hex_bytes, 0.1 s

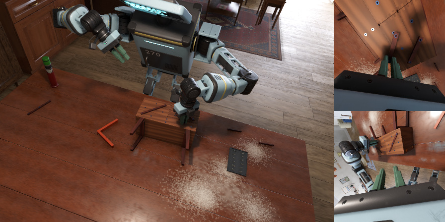R -137 642 922, 67 71 -21, -68 70 21, 24. L 161 847 740, 1 100 0, 87 0 50, 9. Base. Camera 1019, 7 73 69, 100 -9 0

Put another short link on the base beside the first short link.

800800800800800800C8C8117F080D800800800FFF800800800
